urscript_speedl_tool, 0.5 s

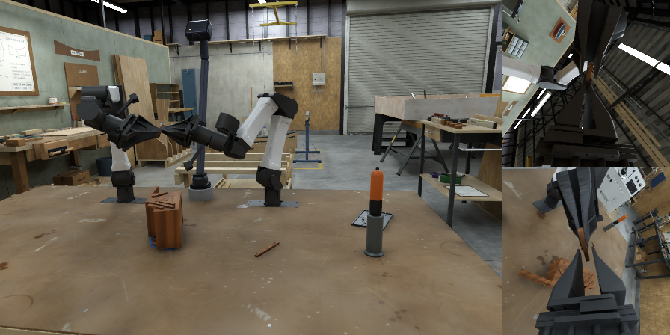R -297 115 1095, 91 42 3, 36 -75 -56, 20. L -278 112 1111, -91 -41 -2, 35 -75 -56, 5. Camera 419, -1 21 98, 100 3 0

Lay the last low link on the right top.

speedl(in_tool([0.003, -0.006, -0.017, 0.02, 0.01, 0.03]), a=5) # right
rq_move(186) # right
speedl(in_tool([0.000, 0.000, 0.000, 0.00, 0.00, 0.00]), a=5) # left
rq_move(255) # left
